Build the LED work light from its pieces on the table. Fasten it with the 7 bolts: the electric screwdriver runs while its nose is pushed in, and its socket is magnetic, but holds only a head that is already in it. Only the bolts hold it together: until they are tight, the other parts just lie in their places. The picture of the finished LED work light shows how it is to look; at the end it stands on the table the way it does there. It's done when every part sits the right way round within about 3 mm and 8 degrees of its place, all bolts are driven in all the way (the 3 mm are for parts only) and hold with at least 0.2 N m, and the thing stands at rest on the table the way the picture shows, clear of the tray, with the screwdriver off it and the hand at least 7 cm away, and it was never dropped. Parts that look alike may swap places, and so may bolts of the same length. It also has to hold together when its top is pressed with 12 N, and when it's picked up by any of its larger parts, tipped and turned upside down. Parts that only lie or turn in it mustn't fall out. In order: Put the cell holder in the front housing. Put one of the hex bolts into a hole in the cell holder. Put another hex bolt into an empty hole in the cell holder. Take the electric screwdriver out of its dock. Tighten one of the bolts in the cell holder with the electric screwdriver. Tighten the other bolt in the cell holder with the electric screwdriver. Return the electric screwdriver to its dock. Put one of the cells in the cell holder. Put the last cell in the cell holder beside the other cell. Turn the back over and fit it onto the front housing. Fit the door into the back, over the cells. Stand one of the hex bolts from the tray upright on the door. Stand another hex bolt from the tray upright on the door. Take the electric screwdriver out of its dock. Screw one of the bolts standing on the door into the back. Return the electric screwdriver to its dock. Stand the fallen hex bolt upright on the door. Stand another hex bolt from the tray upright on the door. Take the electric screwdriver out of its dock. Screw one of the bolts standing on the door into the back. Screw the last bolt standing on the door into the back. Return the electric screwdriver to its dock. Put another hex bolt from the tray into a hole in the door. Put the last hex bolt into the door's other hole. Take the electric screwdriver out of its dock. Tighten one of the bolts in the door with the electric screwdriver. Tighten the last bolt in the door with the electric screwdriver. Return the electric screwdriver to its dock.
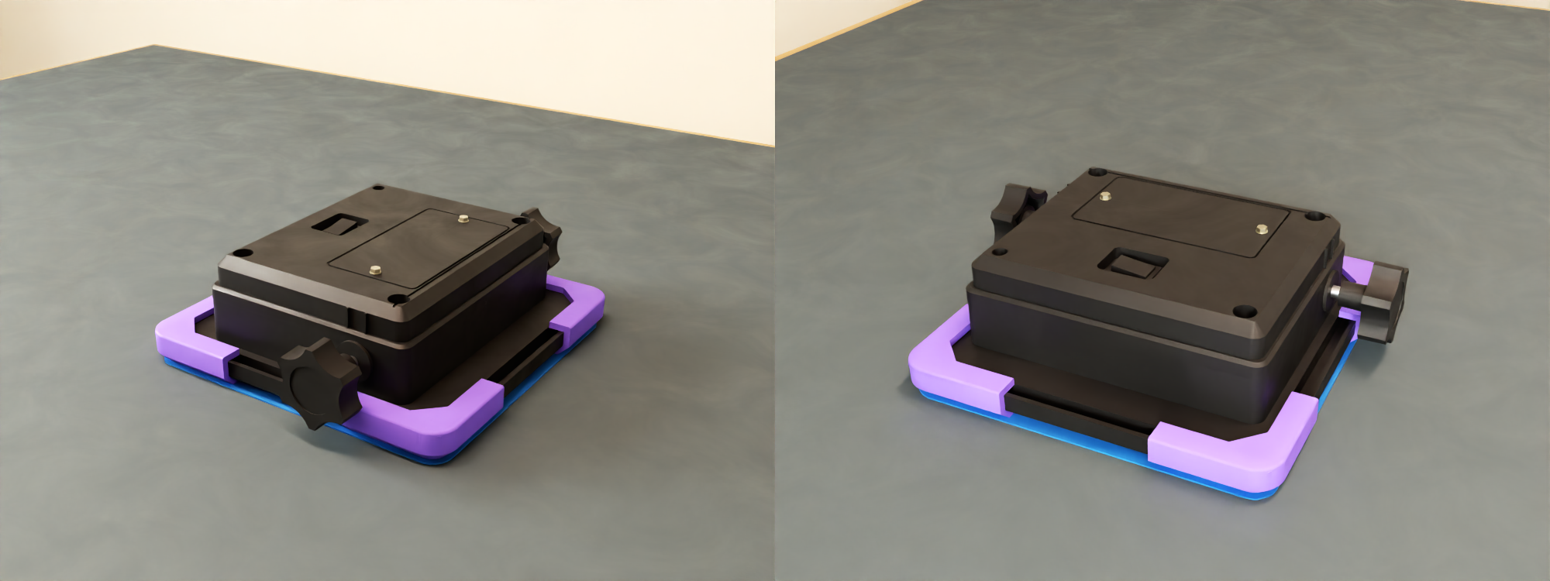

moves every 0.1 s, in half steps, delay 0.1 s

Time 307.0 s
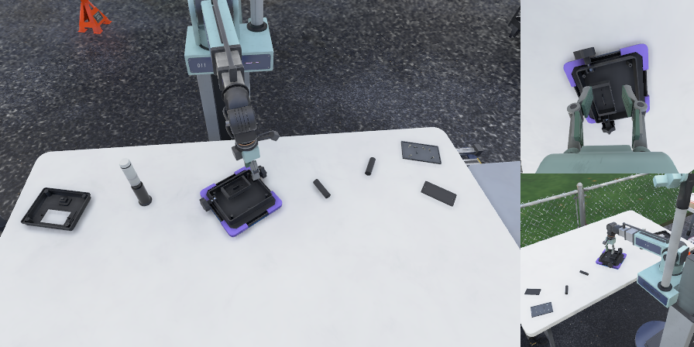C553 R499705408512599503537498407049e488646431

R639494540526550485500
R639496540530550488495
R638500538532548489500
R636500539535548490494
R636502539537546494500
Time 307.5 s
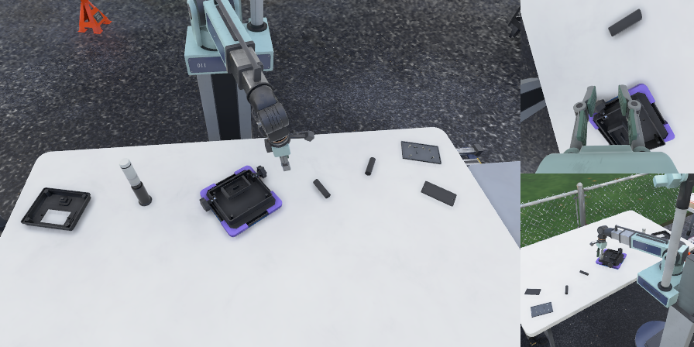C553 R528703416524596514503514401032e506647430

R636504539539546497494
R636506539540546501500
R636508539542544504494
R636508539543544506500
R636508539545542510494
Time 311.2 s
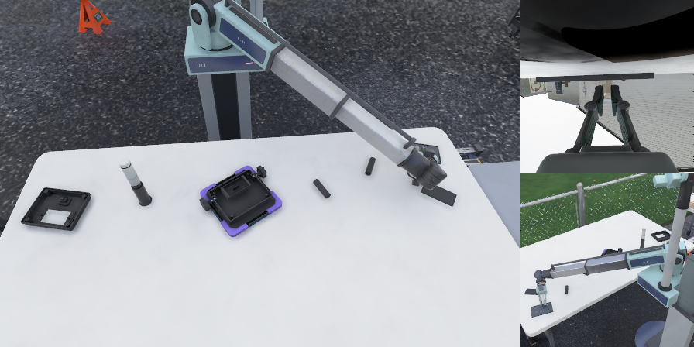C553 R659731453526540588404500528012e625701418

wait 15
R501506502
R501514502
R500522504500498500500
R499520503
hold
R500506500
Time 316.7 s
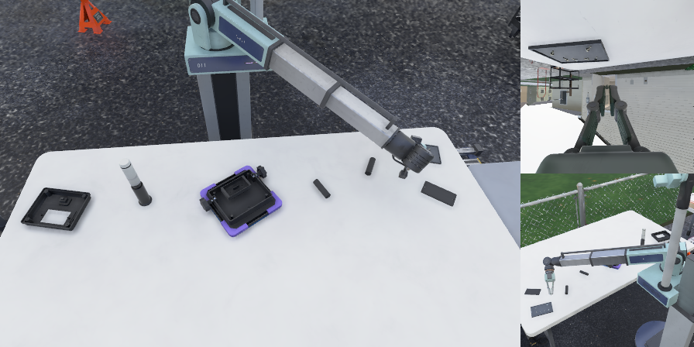C553 R635714447531556577406505534006e599676420

R366468460473512508500
R363470459473514508500
R363474459474514510500
R363476459475514512500
R363480459475514512500
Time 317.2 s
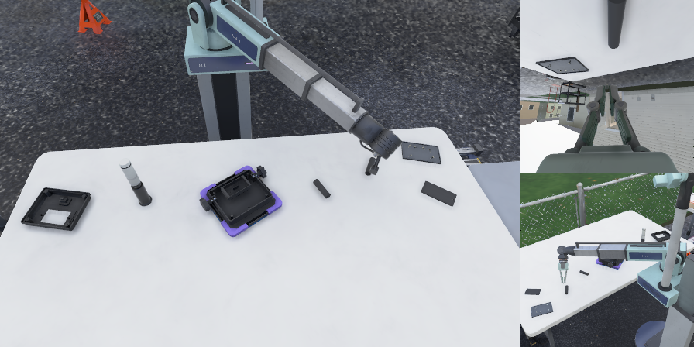C553 R604707437533573560410506543006e571663422

R362484457475514512500
R360486458473514513500
R362486457473516513500
R362486457474516515500
R361490455476516516500
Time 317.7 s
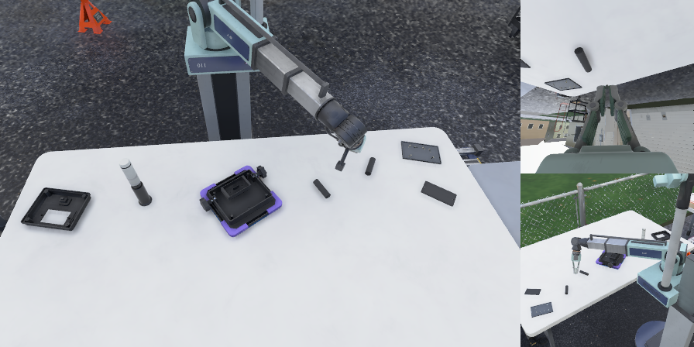C553 R578704430532584543414506551006e545653426

R361492455476516516500
R364492456476516516500
R362492457477516517500
R362494457477516517500
R359496456478518519500
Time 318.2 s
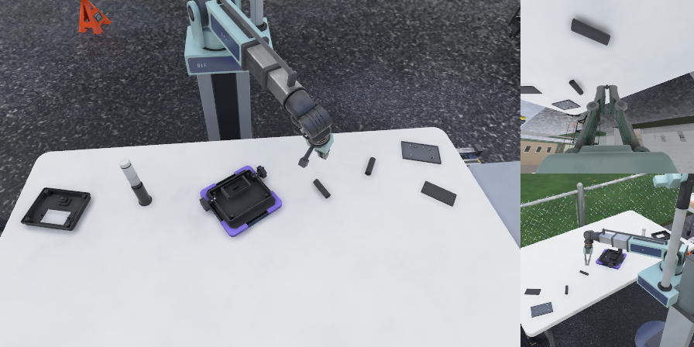C553 R549702421526593525420506560006e522647429

R360496458478518519500
R360496458481518520500
R361496460481518520500
R359498459482516522500
R359502459483516524500
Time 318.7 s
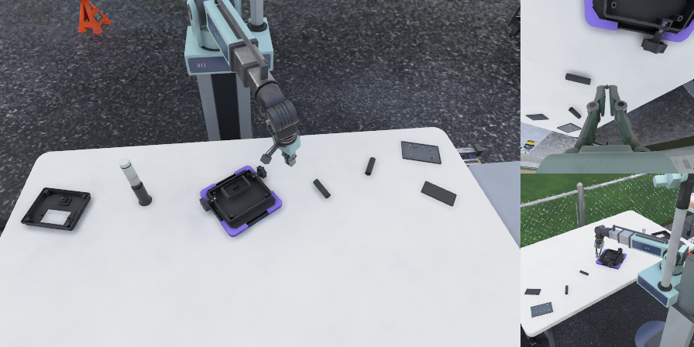C553 R520702412515598509428505569006e502644431

R359504459484516523500
R360508458487518524500
R360512458487518524500
R360518458490516525500
R370530460491514524500
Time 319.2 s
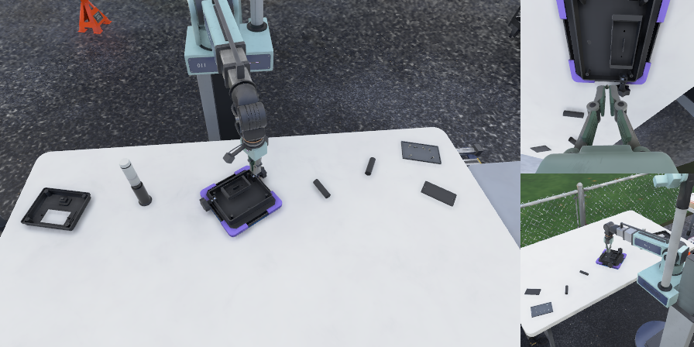C553 R491703404499600498436501577006e485645430

R397554469496512520500
R431574480501508515500
R465578488
R486564493
R496538497
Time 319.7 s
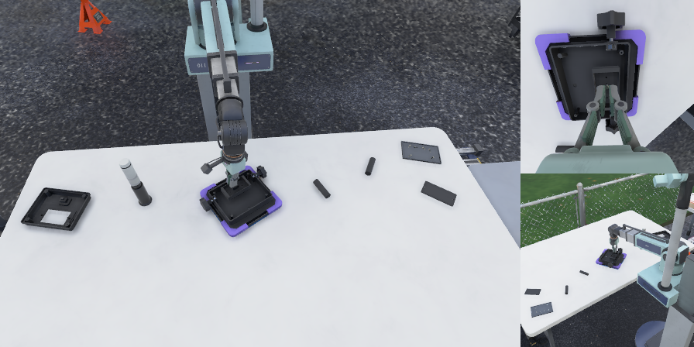C553 R476717400489599498441495581006e478655426

R500518500
hold
hold
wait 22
R500502500498500501500
R501510502494500501500
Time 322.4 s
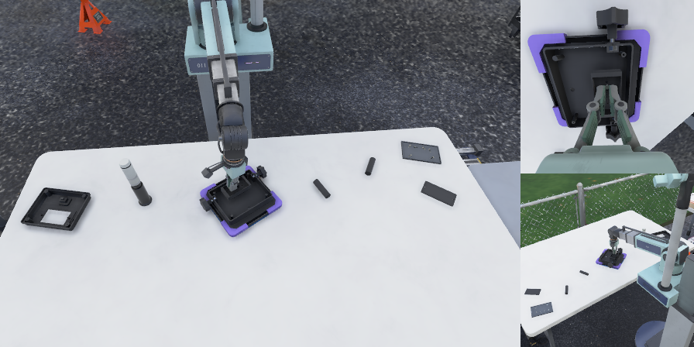C553 R476718400489599498441495581006e478657426

R502520504487502504500
R502526504483502506500
R502522504485502505500
hold
hold
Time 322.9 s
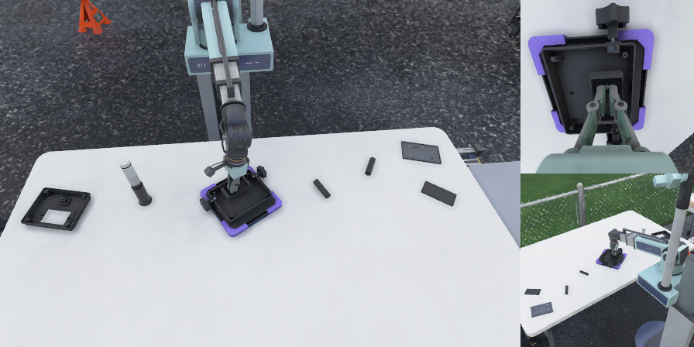C553 R476722400486598489442501581006e479661431

hold
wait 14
R499504498
R499506498502500499500
hold
hold
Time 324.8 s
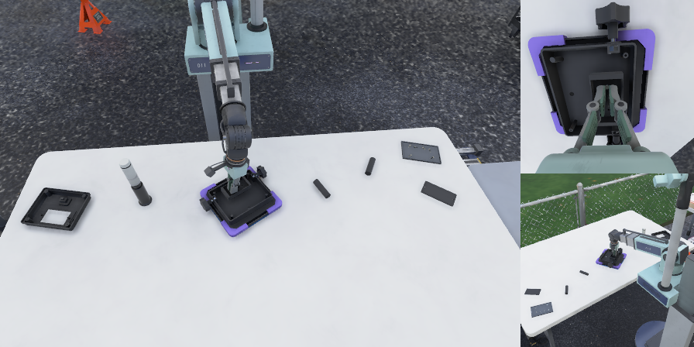C553 R476723400486598489442501581006e479662431

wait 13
R500502500
R500504500501500497500
hold
hold
hold
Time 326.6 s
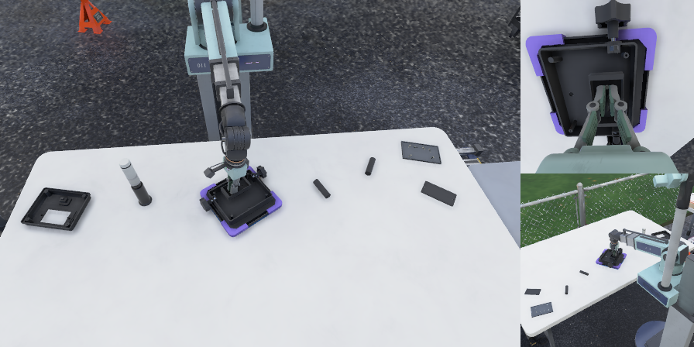C553 R476724400488599490442501581006e478662430

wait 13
R500500500500500500506
hold
hold
hold
hold
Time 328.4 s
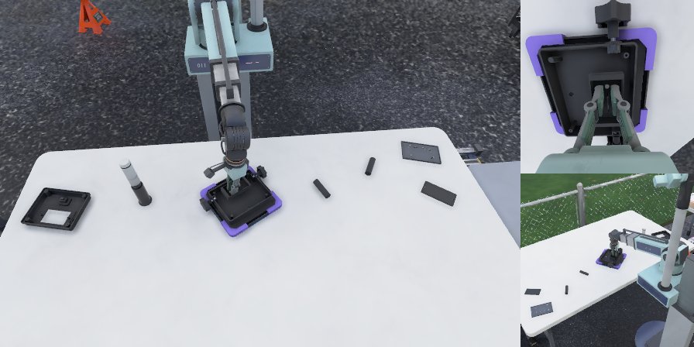C553 R476724400488599490442501581012e478662430

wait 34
R500486500
R500462500
R508432503498494501500
R520410508495484504500
R545416516491466509500
R575436526488444517500
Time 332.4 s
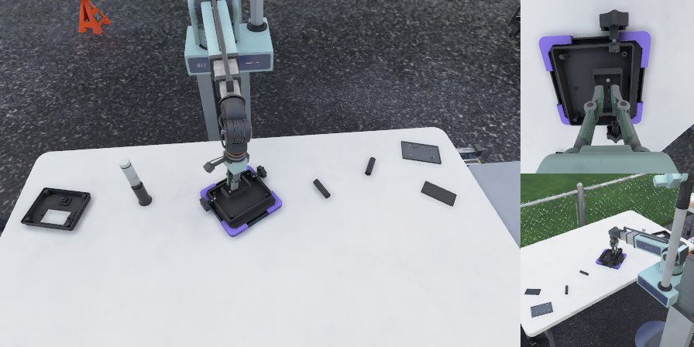C553 R478712401487598488438502578012e481651433

R600462534488428521500
R613478537488418526500
R616486538489416528500
R618490539489416528500
R616492540489418528500
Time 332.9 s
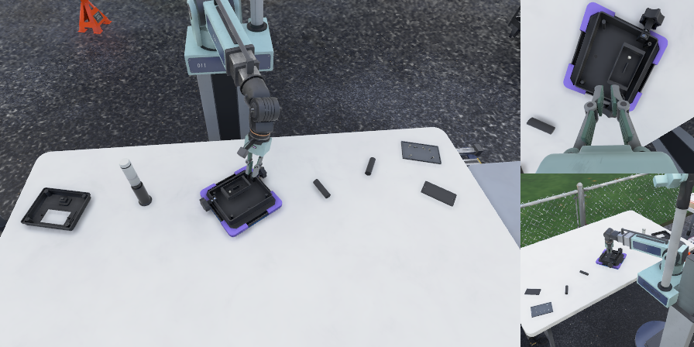C553 R499705407482594471407493537012e501649448

R616496540488418530500
R616496540488418530500
R618498539489418532500
R618498539489420532500
R618500539488420535500
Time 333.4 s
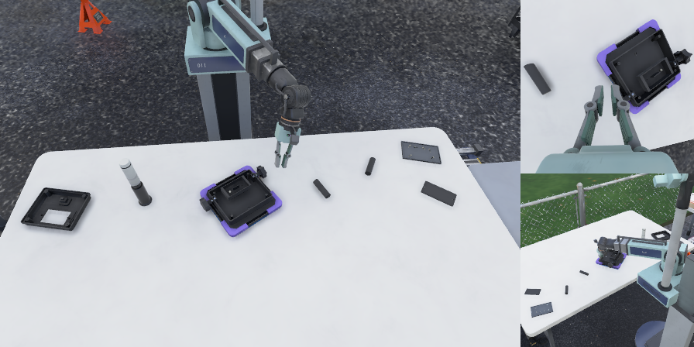C553 R526704416484586452408470476012e519651463

R618500539486420536500
R619502541484420536500
R621502540484422536500
R622504542483422539500
R624504541481424540500
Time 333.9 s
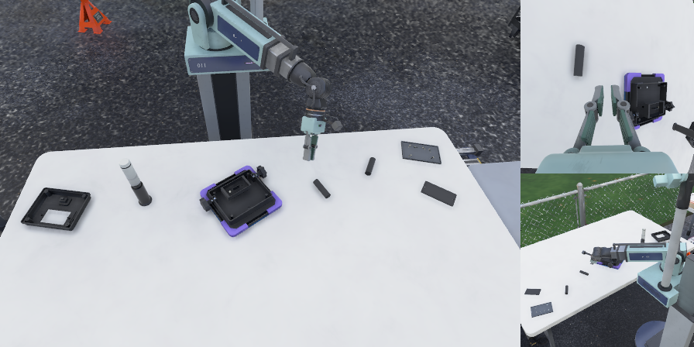C553 R548704423493578438440447440012e535656476

R624506543481424540500
R625506544480426541500
R625508544478426542500
R628508545476426542500
R628510545474428543500
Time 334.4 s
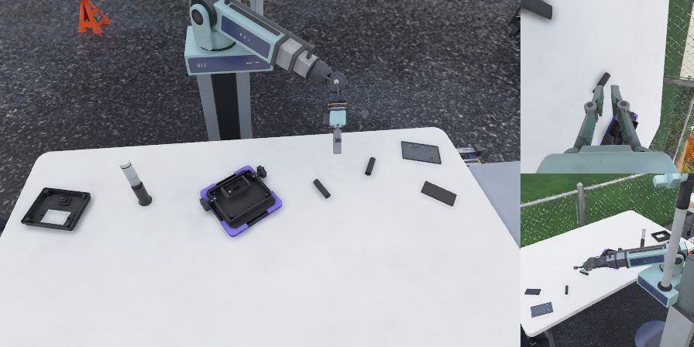C553 R574706432507568427496427431012e551661487

R631510546472430544500
R631512546470430543500
R633514547468430544500
R631516548466432545500
R633518547464434546500
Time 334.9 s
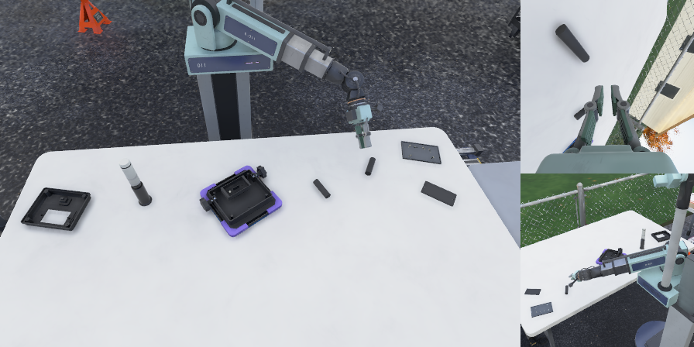C553 R601708441525558422550424459012e567669496

R633518547462436545500
R633520547460436546500
R633524547460438546500
R631528548459440544500
R631530548456442543500
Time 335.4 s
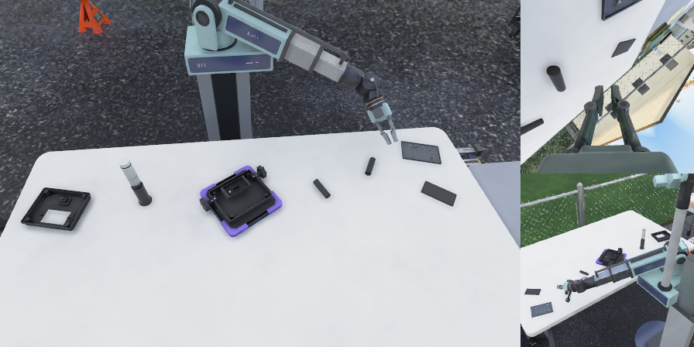C553 R629712451543548423581443509012e584678503

R631534546456444543500
R629540547456446543500
R623548543457450540500
R615556542459452539500
R593562533467460533500
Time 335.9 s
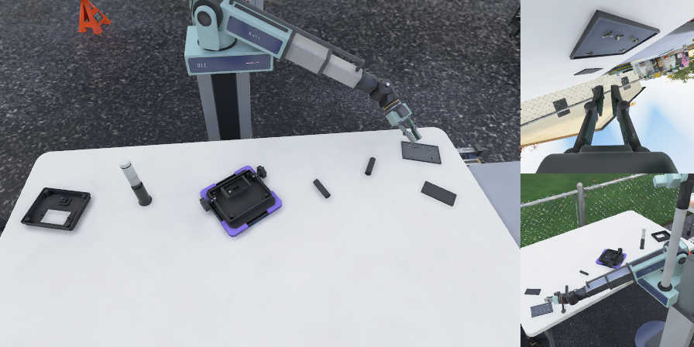C553 R656720460557541429581479554012e602690507

R568566525476472525500
R538554515485484516500
R517532507
hold
hold
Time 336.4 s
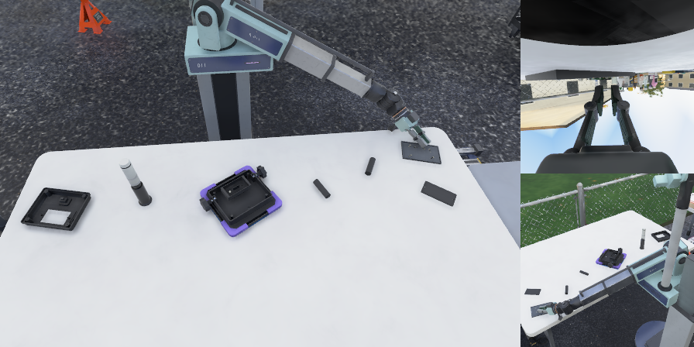C553 R667731464562540433573500568012e609699508

hold
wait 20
R500502500
R500506500
R500514500500502500500
R501520502500504500500
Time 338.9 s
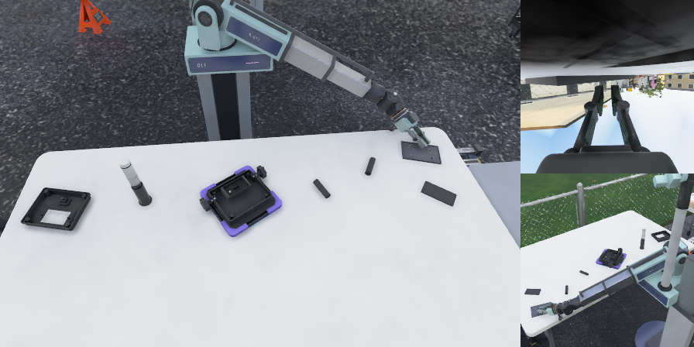C553 R667732464562540433573500568012e609699508

R501520502500506500500
hold
hold
hold
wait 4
R500500500500500500494
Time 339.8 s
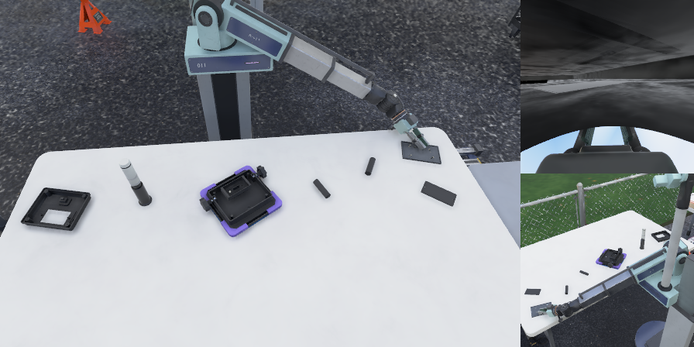C553 R667734464561540431575500566012e610702509

hold
hold
hold
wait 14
R500494500
R500474500
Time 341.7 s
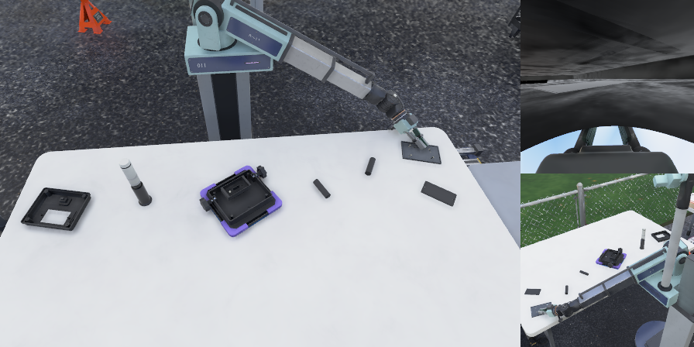C553 R667734464561540431575500566006e610701509

R495448498
R472426489503506496500
R446416479506512495500
R414420468509520496500
R393430462513524498500
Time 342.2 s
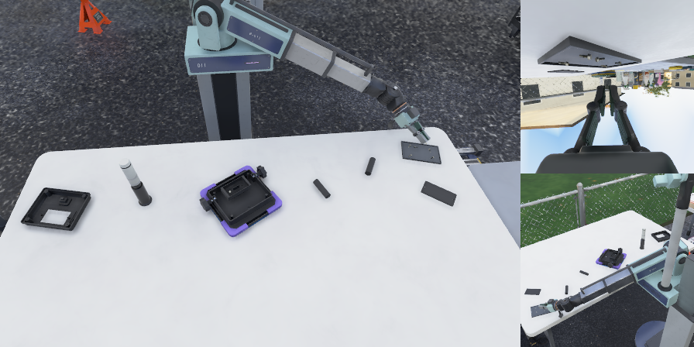C553 R660721461558541429579496562006e605689508

R378444458513528500500
R374452458516528501500
R370462455517530503500
R370466455519530502500
R370472455520530504500
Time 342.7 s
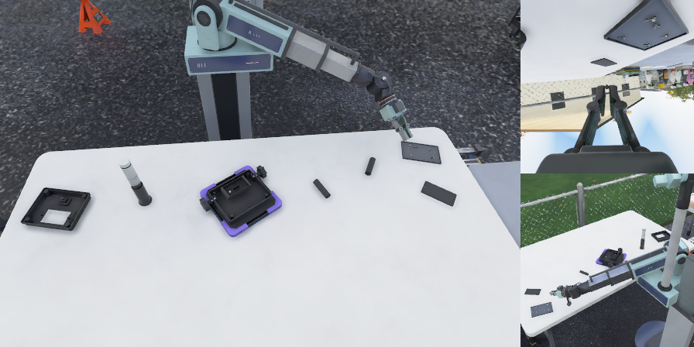C553 R631710452541551424590490542006e587675503

R368476455521530503500
R368478455521532503500
R368480455521532503500
R368482455524532504500
R368484456524532504500
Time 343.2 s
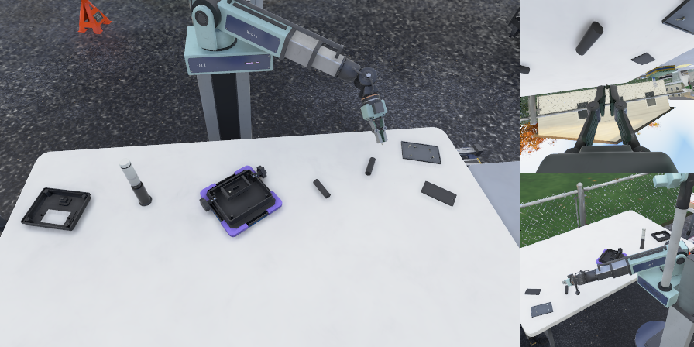C553 R606706444525562426597487522006e570665496

R367486457526532503500
R365490458525532501500
R364490456527532501500
R366490455527532501500
R366492455529532500500
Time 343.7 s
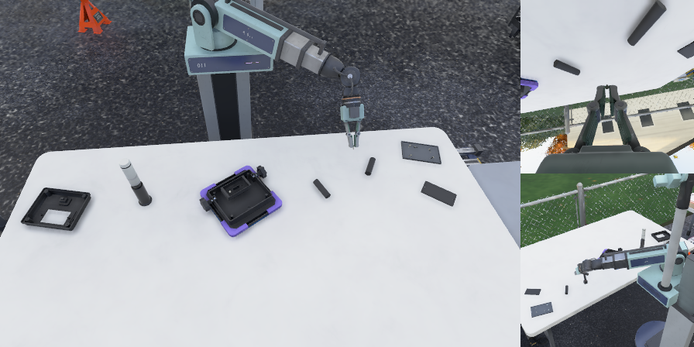C553 R578704435509576435599486497006e553656485

R367492457528534498500
R367494457530534497500
R367496457530534497500
R367496457529534495500
R367496457530534493500
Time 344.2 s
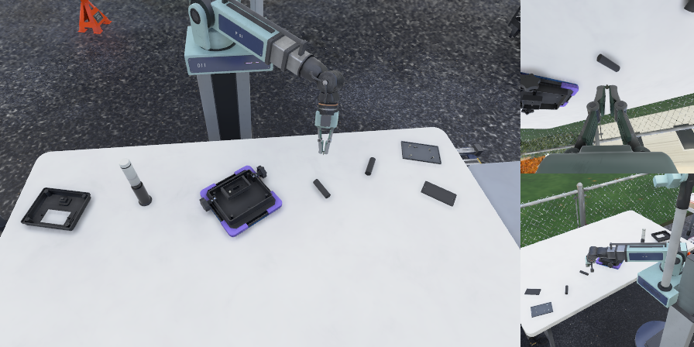C553 R551702426497588452595487471006e534649470

R367496457530534493500
R368498456531534490500
R368500456531534490500
R367502457530534488500
R366502460531532485500
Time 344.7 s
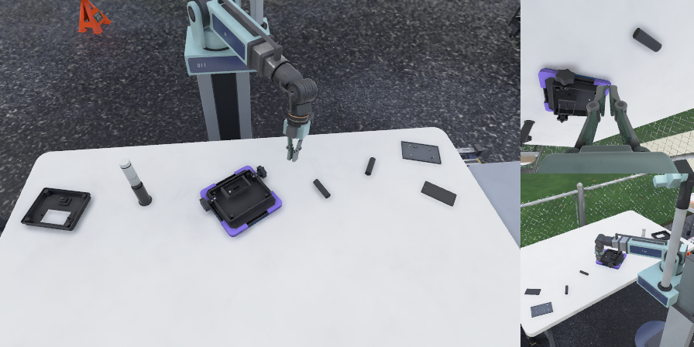C553 R520702417496597476582490444006e512645453

R367504459530532484500
R367506457529532482500
R368510456529532482500
R370518455530530479500
R380528457528528480500
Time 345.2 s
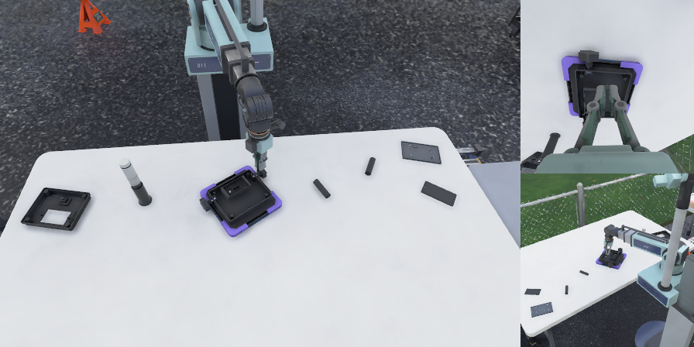C553 R495704409506600495568492427006e486645436

R407552467524522484500
R437570479517514490500
R467574491
R485562496504504498500
R495538498
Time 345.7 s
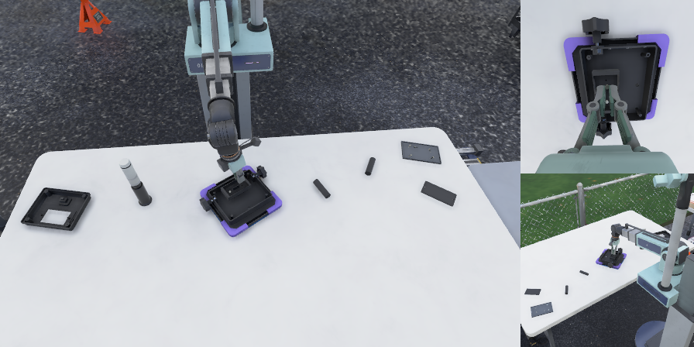C553 R482716405514599506559496420006e471656426

hold
hold
hold
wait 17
R500504500
R500514500501500497500
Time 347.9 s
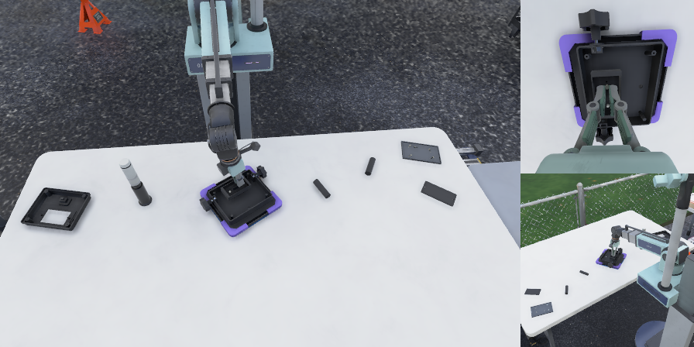C553 R482718405514599506559496419006e471658426

R501524502500500496500
R501526502
hold
hold
hold
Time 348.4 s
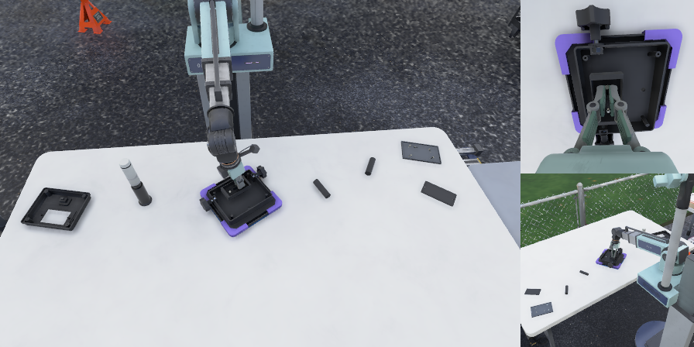C553 R482722405516599506559495419006e470661426

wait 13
R500502500
R500506500
R500508500498500501500
hold
R500504500
hold
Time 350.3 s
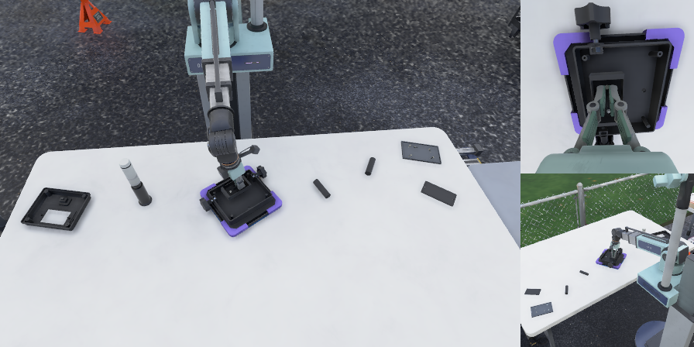C553 R482723405516599505559495419006e470662426

hold
hold
hold
hold
hold
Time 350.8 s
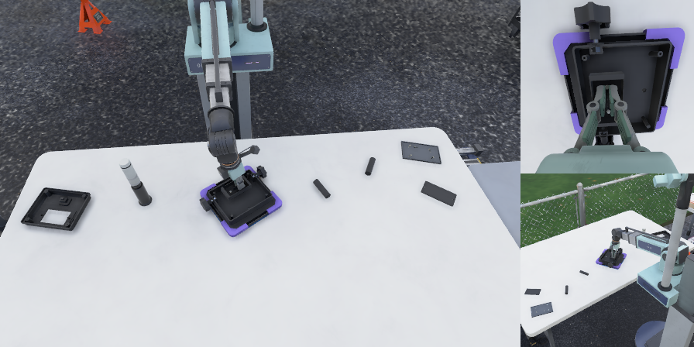C553 R482723405516599505559495419006e470662426

hold
hold
hold
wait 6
R500500500502500499500
R500502500
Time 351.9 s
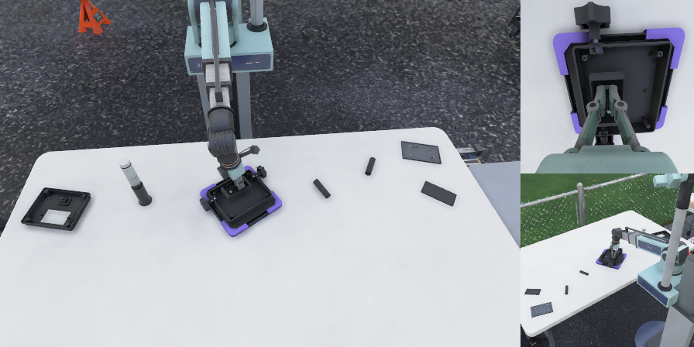C553 R482723405516599505559495419006e470662426

hold
hold
R500500500501500502500
hold
hold
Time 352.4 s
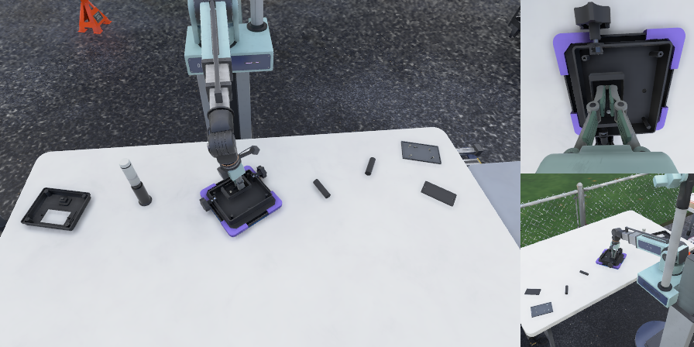C553 R482724405516599506559495419006e470662425

hold
hold
hold
hold
hold
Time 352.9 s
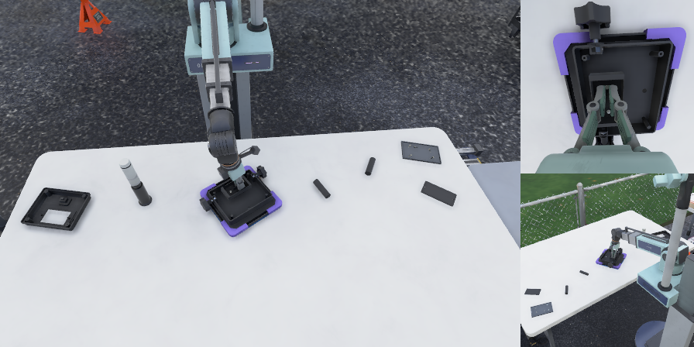C553 R482724405515599506559496419006e470662425

hold
hold
hold
hold
hold
